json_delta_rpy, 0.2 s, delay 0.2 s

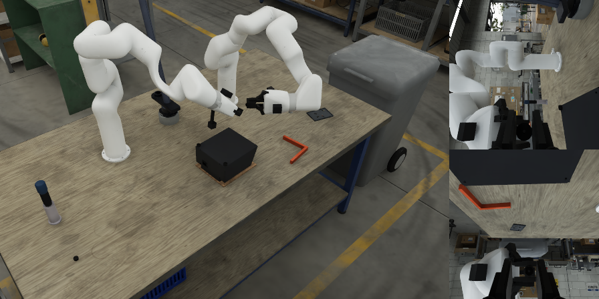R 420 56 259, 0 76 -65, -100 0 -1, 26. L 418 158 247, -67 -75 -5, 1 5 -100, 16. Camera 1377 -847 1172, -57 50 -65, 66 75 1

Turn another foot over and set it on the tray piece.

{"left": {"position": {"x": 1.1, "y": -2.6, "z": 0.7}, "rotation": {"roll": -0.1, "pitch": 0.0, "yaw": 0.0}, "grip": 0.12}}
